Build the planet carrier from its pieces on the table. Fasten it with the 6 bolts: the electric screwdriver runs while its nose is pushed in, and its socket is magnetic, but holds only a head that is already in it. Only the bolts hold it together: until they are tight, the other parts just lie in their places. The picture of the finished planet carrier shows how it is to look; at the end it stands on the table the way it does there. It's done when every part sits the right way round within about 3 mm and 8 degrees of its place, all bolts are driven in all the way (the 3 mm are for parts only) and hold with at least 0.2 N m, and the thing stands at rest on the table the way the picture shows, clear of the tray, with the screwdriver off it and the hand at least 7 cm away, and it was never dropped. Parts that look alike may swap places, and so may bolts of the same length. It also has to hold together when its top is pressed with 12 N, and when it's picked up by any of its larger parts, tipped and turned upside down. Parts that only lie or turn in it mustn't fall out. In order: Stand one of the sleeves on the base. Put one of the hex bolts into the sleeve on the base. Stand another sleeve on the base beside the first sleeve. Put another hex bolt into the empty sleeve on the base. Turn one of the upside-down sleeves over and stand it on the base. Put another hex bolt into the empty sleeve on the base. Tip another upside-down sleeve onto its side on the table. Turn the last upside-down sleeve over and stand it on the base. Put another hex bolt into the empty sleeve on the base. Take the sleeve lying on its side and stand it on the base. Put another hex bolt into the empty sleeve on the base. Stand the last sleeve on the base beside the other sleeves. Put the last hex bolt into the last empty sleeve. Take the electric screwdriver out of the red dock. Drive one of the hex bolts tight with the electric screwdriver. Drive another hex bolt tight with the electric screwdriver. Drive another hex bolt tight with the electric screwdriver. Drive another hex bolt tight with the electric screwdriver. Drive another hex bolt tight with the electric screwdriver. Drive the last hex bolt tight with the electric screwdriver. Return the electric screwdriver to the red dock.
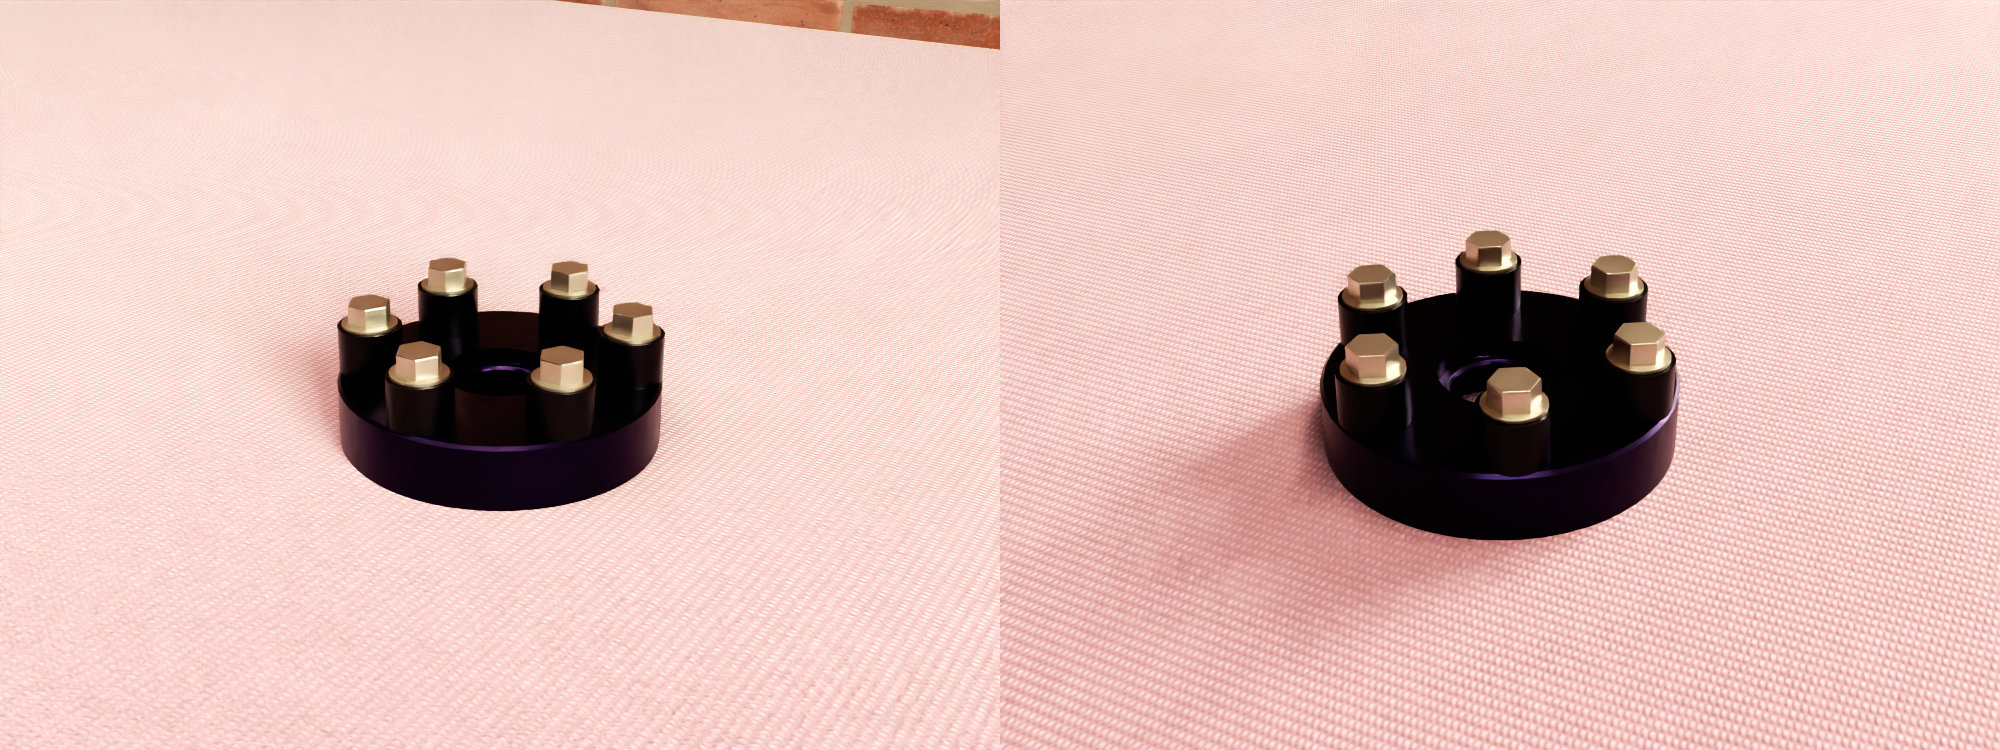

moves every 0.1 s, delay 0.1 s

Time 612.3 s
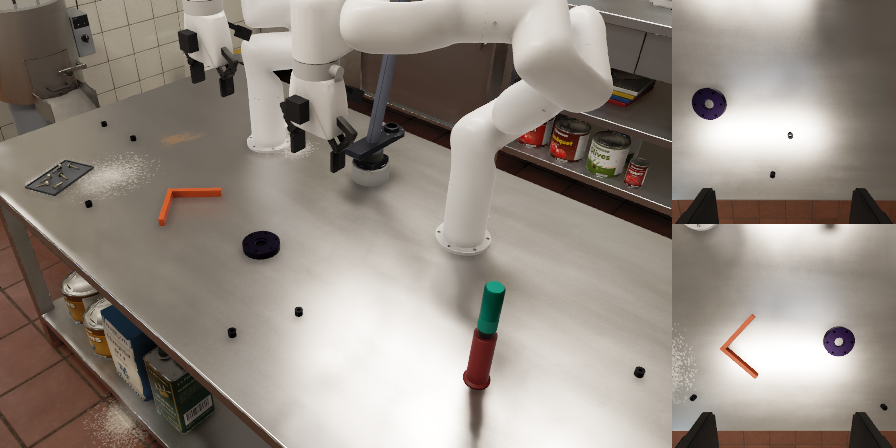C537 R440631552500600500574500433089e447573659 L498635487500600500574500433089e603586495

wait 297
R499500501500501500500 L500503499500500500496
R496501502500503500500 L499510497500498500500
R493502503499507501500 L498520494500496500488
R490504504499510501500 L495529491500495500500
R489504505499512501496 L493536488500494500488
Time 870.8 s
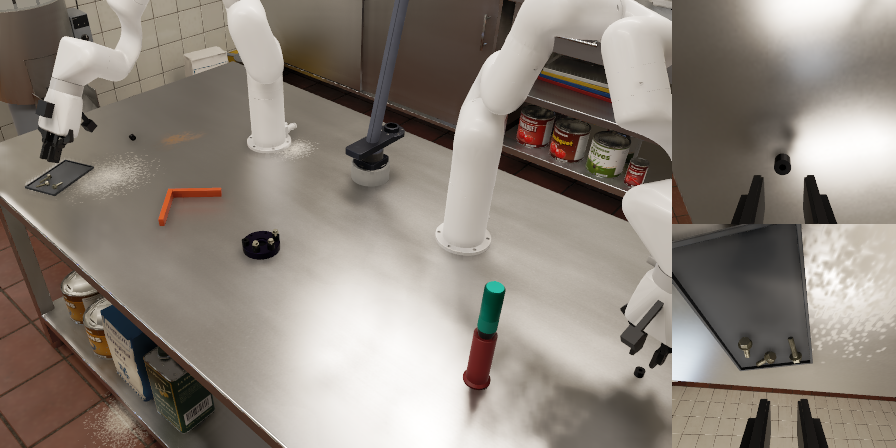C537 R322692585470583454583499444019e418581634 L641698436500600500439500579029e607579516

R482513510498507502500
R490511505
R496506502
R499503500
hold
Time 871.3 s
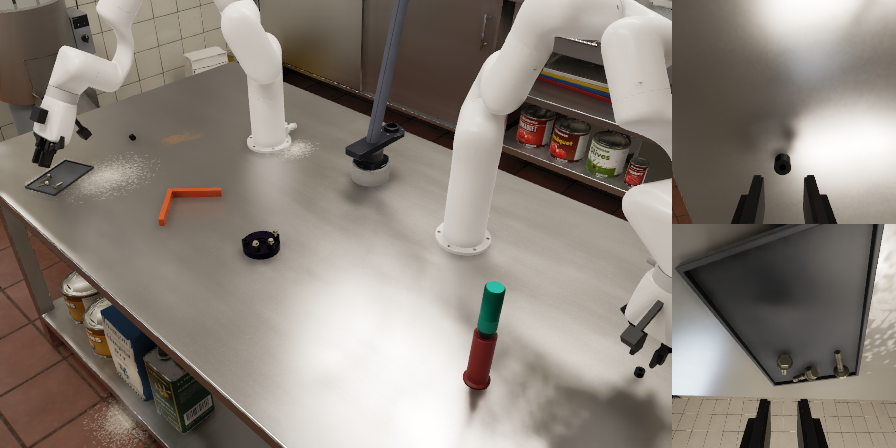C537 R317697589466582454580500439019e413585635 L641698436500600500439500579029e607579516

hold
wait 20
R500502500
R500508500500501500500
R500514500
R500516500500501500500
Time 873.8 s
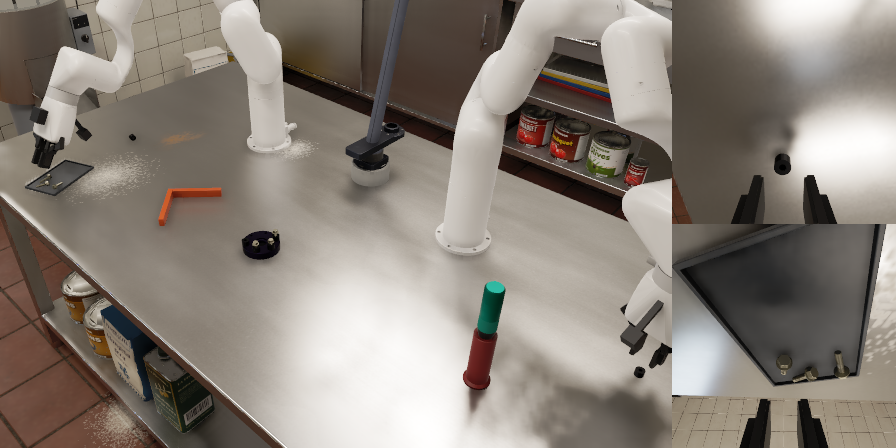C537 R317698588465582455579500439019e412585634 L641698436500600500439500579029e607579516

R499513501
R500511500
R500510500
R500507500
R501506499
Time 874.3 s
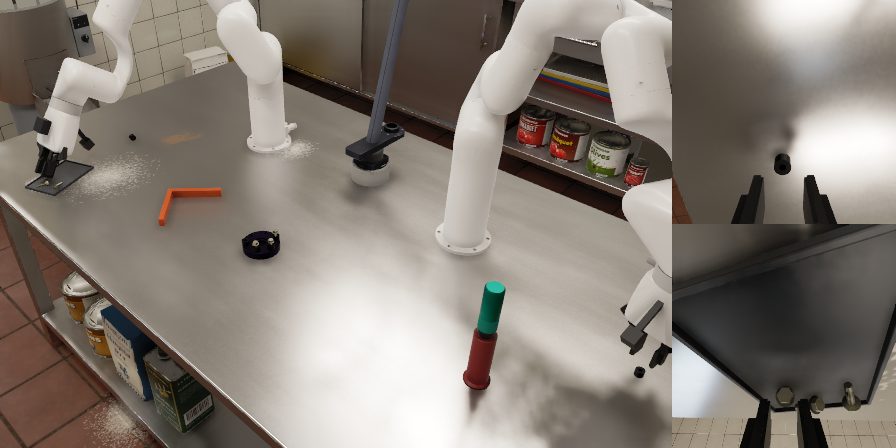C537 R317705588465582455579500438019e407589635 L641698436500600500439500579029e607579516

hold
hold
hold
R500500500500500500480
hold
hold
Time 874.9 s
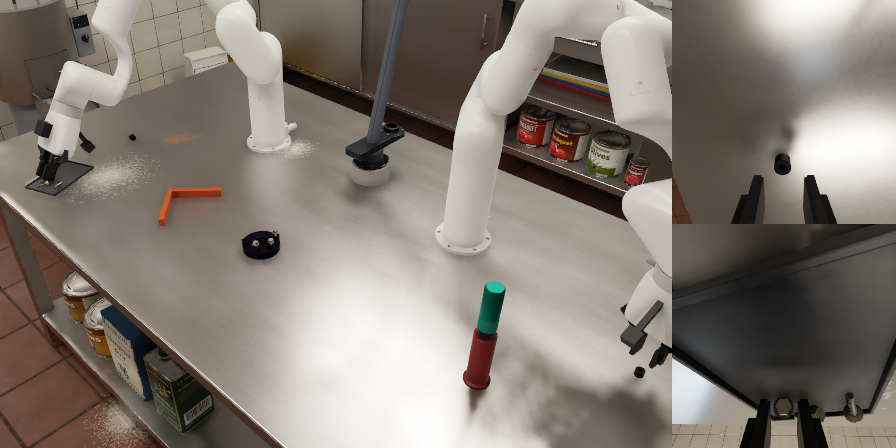C537 R317706588465582455579500438019e406590635 L641698436500600500439500579029e607579516

hold
hold
hold
hold
hold
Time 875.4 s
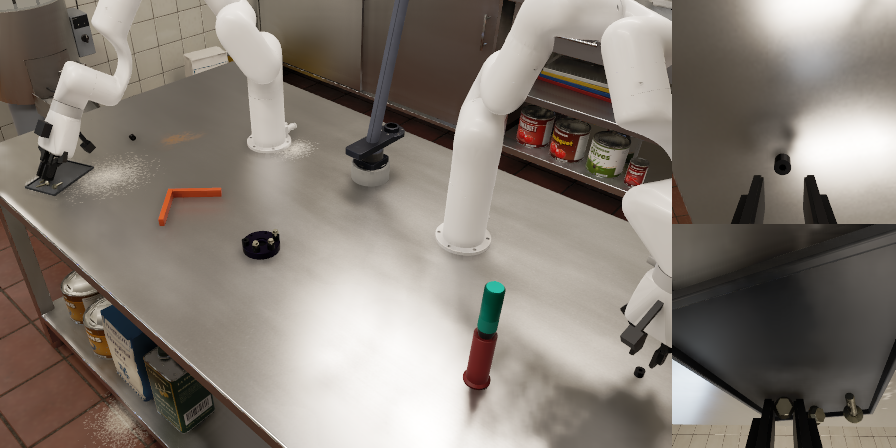C537 R317706588465582455579500438013e406590635 L641698436500600500439500579029e607579516

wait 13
R500499500
R500493500
R501484500
R505476499501497499500
R512474496502493498500
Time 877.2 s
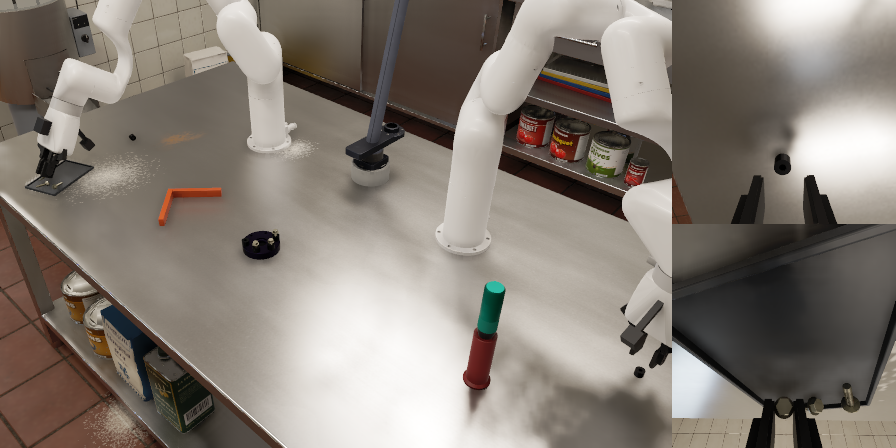C537 R317704588465582455579500438013e408588635 L641698436500600500439500579029e607579516

R518476492504489497500
R525481488506486496500
R528485487507484496500
R529489488507483496500
R528491489507482496500
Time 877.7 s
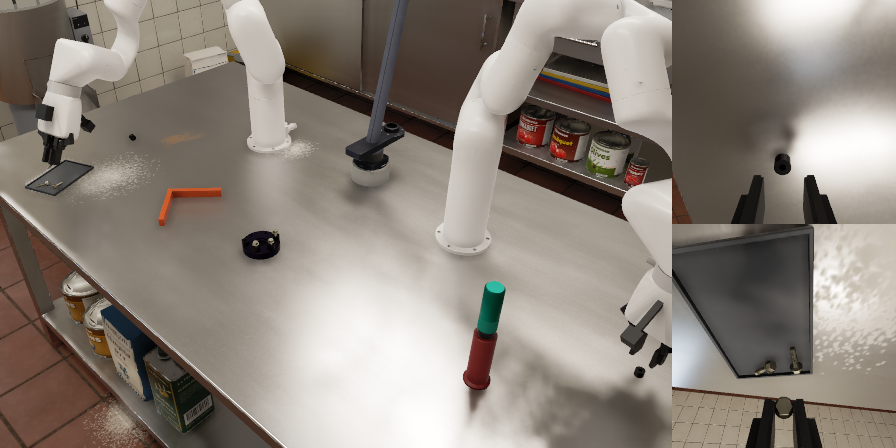C537 R327692584478587456589500455013e420580633 L641698436500600500439500579029e607579516

R529491487508482497500
R529493488508482497500
R530493486508482498500
R530494487508483498500
R530494487508483499500
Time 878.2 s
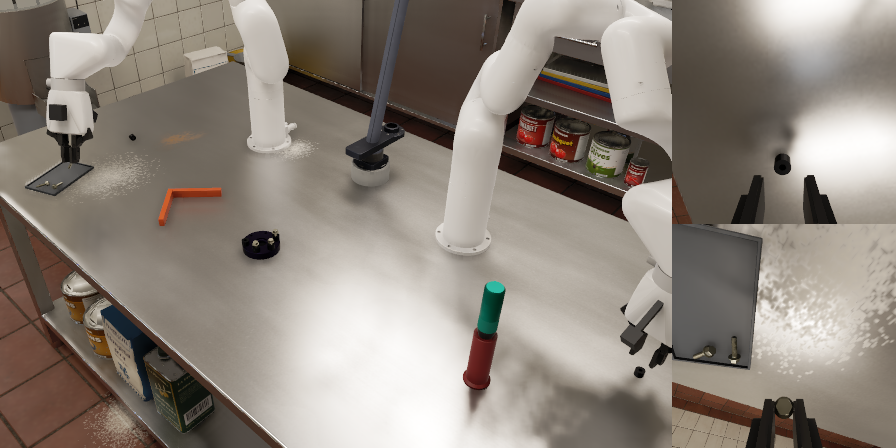C537 R343688578495593465599500486013e428577632 L641698436500600500439500579029e607579516

R528494488508482500500
R528494487508482500500
R529495486508483500500
R529495486508483501500
R530496487508482501500
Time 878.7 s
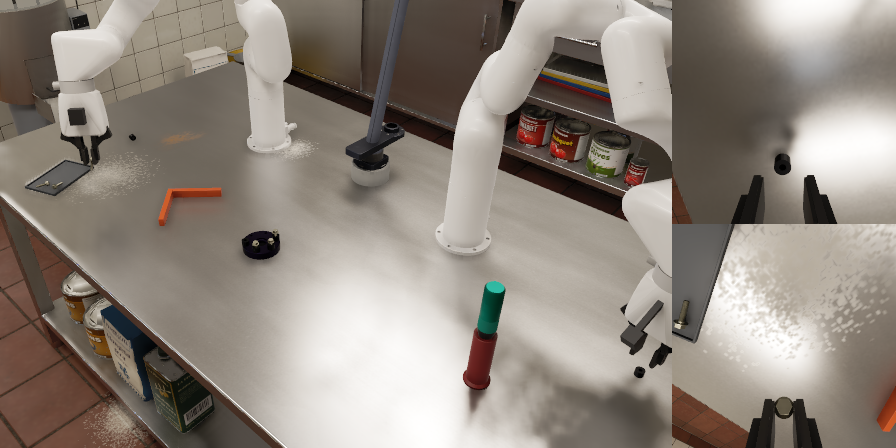C537 R358685572503597478599500517013e435575632 L641698436500600500439500579029e607579516

R530496488508482502500
R529497488508483503500
R530498487508482503500
R529499488508483504500
R528498488507483504500
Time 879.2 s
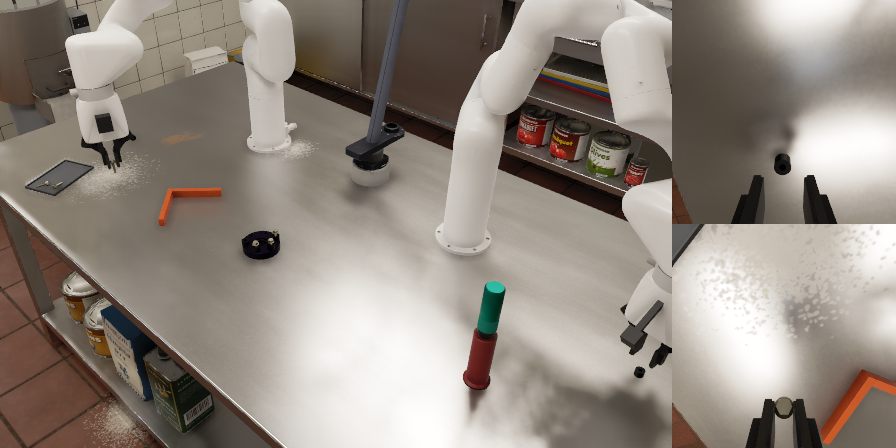C537 R374684565503600493588500547013e441573632 L641698436500600500439500579029e607579516

R530499487507482504500
R528499488507483505500
R529499487506483505500
R530499486506482506500
R529499488505483506500
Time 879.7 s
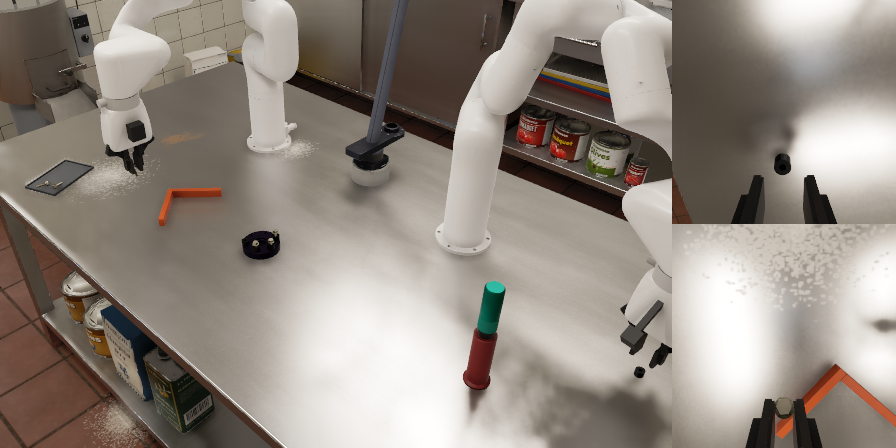C537 R388683559495600505569500572013e447572632 L641698436500600500439500579029e607579516

R528497487504483506500
R528498488505483507500
R530501487505482507500
R528501486503483507500
R528502487503483507500
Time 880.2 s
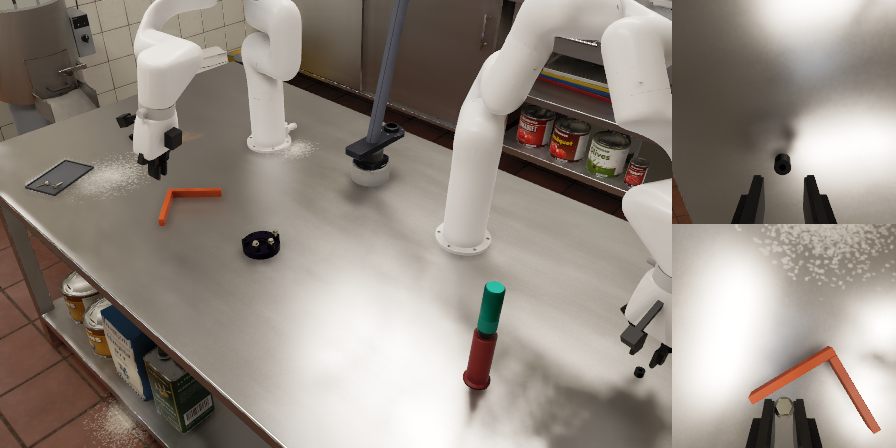C537 R404682553480598510543500590013e452572633 L641698436500600500439500579029e607579516

R528502487503482508500
R527502487502482508500
R526503487501483508500
R528504485501483508500
R529504485500483508500
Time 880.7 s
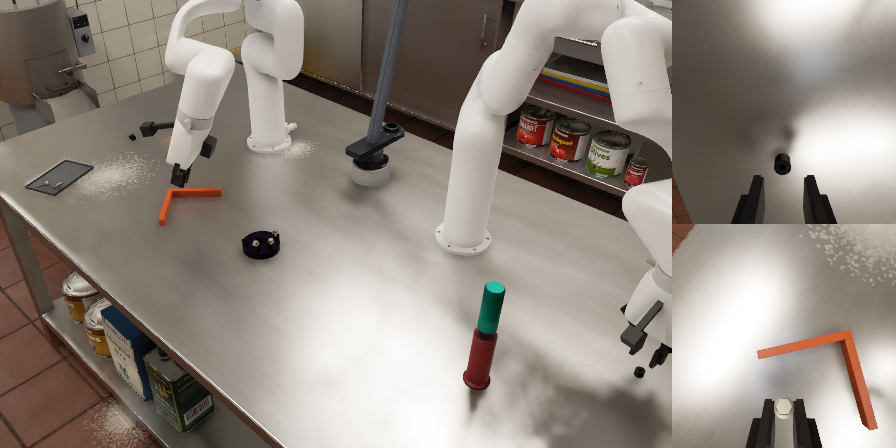C537 R418684547465593505513500599013e455572633 L641698436500600500439500579029e607579516

R530505486500482508500
R528505486499483508500
R528506486499483508500
R528505485499482508500
R528504485498482508500
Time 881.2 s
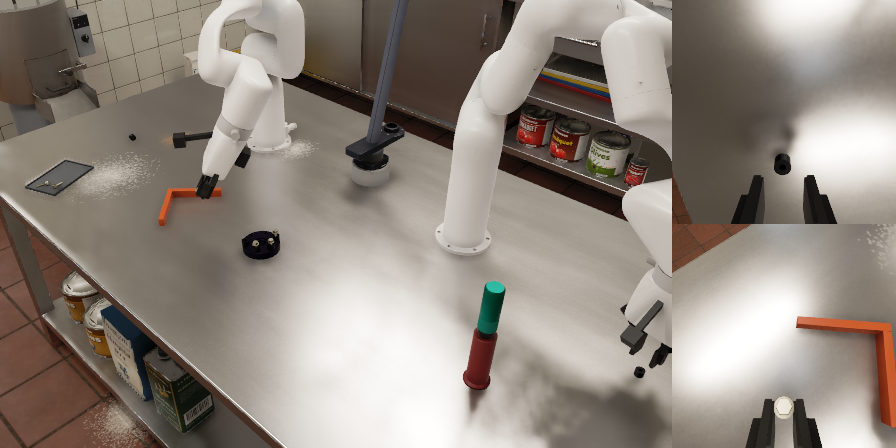C537 R433686540452587491482500598013e455572630 L641698436500600500439500579029e607579516

R528504485497483508500
R529505486497483508500
R529506486496482508500
R529506485496482507500
R527508487496483506500
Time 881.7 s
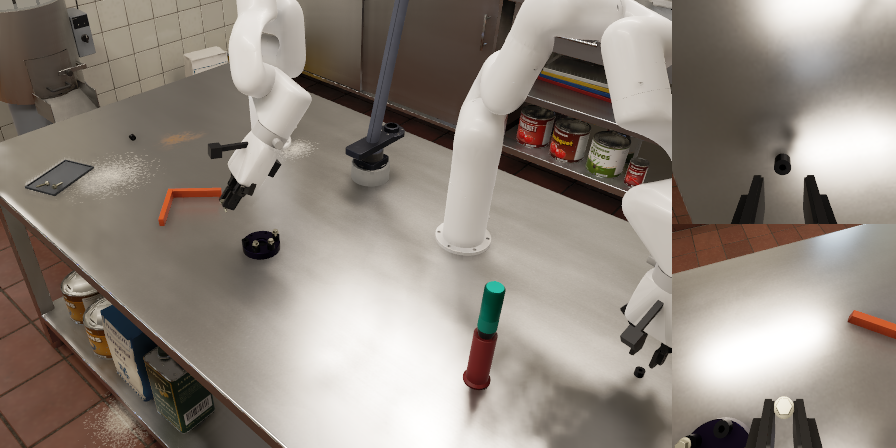C537 R448689532446579471452500588013e455573625 L641698436500600500439500579029e607579516

R525509487496485506500e492505483
R522511489496487505500
R517511491496490504500
R513512495497493502500
R508511498499496501500
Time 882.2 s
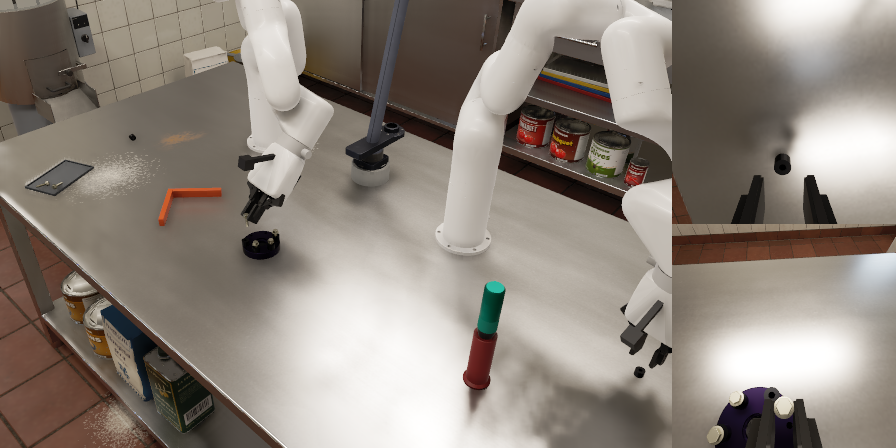C537 R460694526449571452432500573013e452576617 L641698436500600500439500579029e607579516

R502507499
hold
hold
hold
hold
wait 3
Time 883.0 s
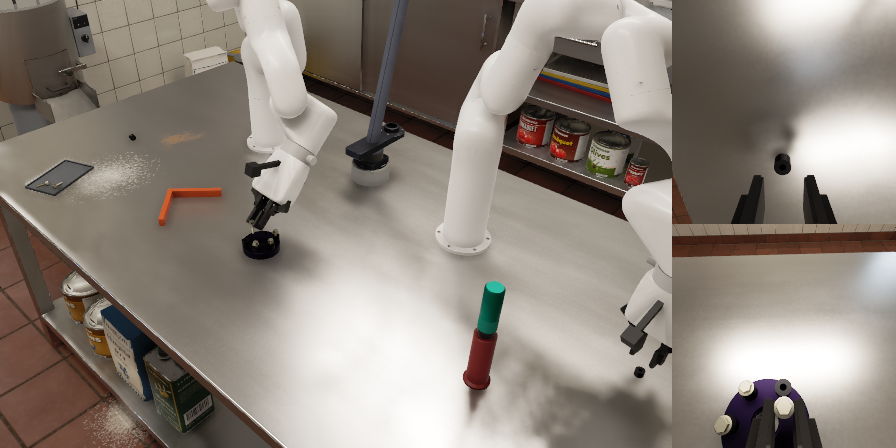C537 R462697526450570450429500571013e451577613 L641698436500600500439500579029e607579516

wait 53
R500500499
R498500498
R497501496
R496501496
R496501496
R496501496
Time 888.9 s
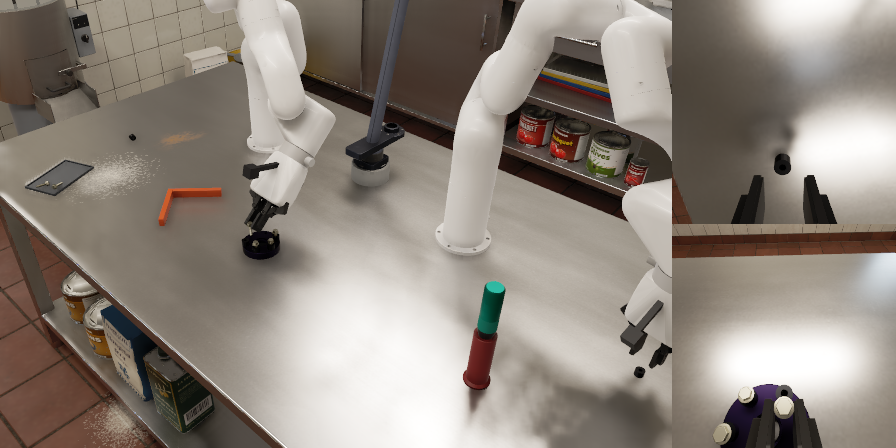C537 R461697524450570450429500571013e450578612 L641698436500600500439500579029e607579516

R496501496
R496501496
R496501496
R497502497
R498501497
